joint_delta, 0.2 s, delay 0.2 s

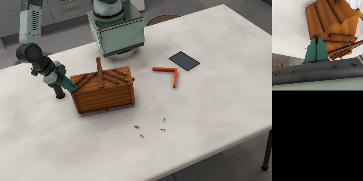R joints 62 51 20 89 9 58 -114, 383 -340 176, 12 46 -88, -88 46 12, 6. Camera 1240 -337 920, -67 22 -70, 39 92 -8

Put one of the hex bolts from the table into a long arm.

R500506499499499496499494
